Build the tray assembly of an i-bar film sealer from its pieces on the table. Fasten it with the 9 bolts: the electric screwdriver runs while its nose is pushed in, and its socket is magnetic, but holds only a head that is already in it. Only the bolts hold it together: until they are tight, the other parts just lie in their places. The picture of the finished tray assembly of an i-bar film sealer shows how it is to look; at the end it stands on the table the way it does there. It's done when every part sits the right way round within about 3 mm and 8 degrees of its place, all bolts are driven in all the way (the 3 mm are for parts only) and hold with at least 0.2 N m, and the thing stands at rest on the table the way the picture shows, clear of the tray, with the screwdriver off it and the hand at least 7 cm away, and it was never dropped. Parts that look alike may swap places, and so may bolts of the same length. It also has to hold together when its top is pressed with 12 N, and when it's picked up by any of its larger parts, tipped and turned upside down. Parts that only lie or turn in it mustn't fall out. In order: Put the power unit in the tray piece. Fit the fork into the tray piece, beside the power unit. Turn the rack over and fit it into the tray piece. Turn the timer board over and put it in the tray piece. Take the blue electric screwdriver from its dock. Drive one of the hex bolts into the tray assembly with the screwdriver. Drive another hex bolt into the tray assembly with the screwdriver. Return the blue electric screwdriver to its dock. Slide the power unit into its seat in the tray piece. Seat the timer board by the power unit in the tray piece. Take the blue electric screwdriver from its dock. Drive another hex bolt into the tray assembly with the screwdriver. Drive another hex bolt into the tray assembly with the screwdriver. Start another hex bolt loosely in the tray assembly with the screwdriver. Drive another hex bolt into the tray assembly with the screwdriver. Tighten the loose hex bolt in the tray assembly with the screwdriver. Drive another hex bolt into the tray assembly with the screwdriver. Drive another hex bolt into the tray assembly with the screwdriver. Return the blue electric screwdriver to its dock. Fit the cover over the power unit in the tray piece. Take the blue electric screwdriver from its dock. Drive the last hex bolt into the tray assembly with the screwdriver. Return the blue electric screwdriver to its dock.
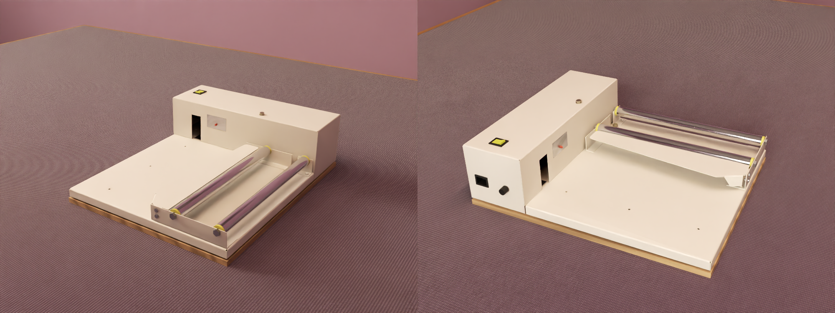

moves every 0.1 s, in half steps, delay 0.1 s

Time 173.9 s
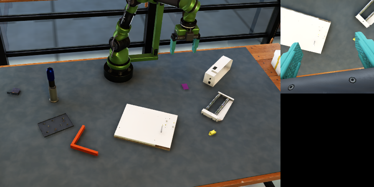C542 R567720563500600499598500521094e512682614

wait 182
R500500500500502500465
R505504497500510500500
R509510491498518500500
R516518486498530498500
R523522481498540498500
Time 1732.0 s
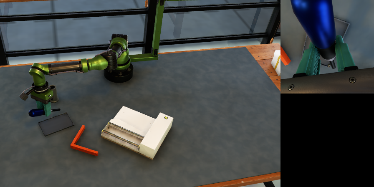C542 R414786526503597477412513546030e488729557

R528448532452480513500
R527454534451480515500
R525462534453480518500e531438537
R525470534455482520500
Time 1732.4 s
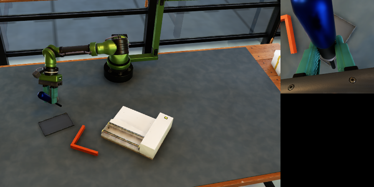C542 R420775533497582443405515526030e498713565

R526476532454484522500
R526486530456486522500
R522496527461488521500
R517506523469490518500
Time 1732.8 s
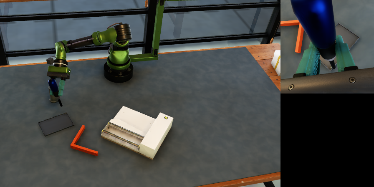C542 R425773540493558419401505512030e497702573

R512516516478494513500
R509522509487496506500
R503520505
R502514502
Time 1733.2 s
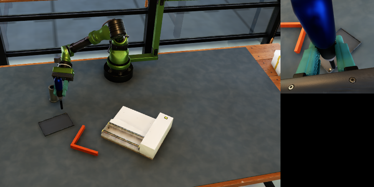C542 R427777542492548413400501509030e490702574

R500506500500500502500
hold
hold
hold
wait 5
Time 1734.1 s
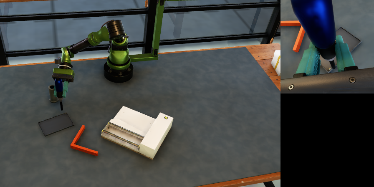C542 R427778542492548413400500509030e490702574

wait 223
R502500500500498500500
R506506499500492500500
R512512498498486500500
R517516496498484500500
R517518496498484500500
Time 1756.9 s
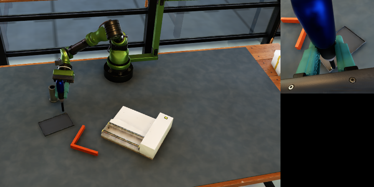C542 R430780542500548412400500500030e486703574

R510514497500488500500
R504510501
R502506500
R500504500
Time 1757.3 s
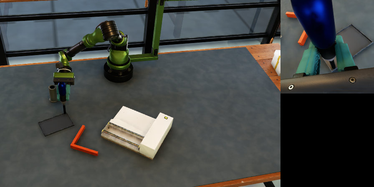C542 R431783541504547412400500495030e483704573

R500504500500498498500
R500504498500492498500
R503502496500482500500
R505502497500474500500
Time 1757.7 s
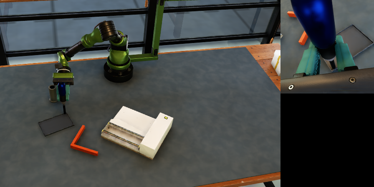C542 R431783541511547412401501488030e480704574

R504502499500468500500
R504502499500464500500
R506502499500462502500
R506502499500462502500
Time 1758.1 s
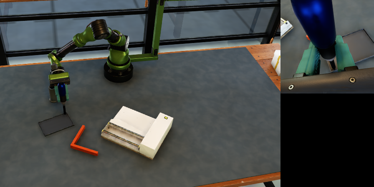C542 R432783541533547418407500463030e470704576

R506502501500462500500
R506502501500462500500
R506502501500462500500
R506502501500462500500
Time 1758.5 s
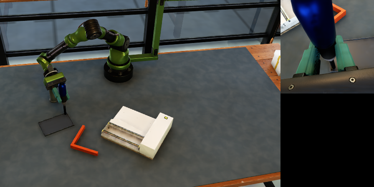C542 R433783541555547431422500438030e462707579

R506502501500462500500
R506502501500462500500
R506502503500462500500
R506502503500464500500
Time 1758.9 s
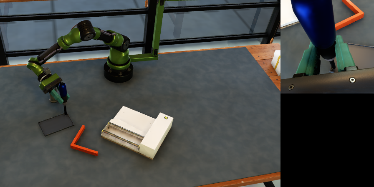C542 R434783541573547450443500418030e455710581

R506502501500464500500
R506502501500466500500
R504502501500476500500
R504502501500486500500
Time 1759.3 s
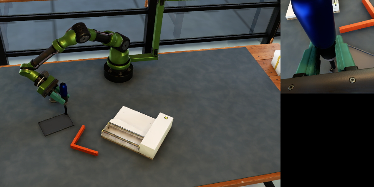C542 R435783542582547469464500407030e450714582

R504496501
R502490500
R496488499
R492492499
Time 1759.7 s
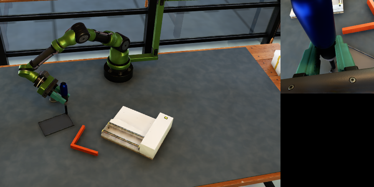C542 R435781542583547471467501406030e449714582

R488500500
R488506500
R492512501
R497514504
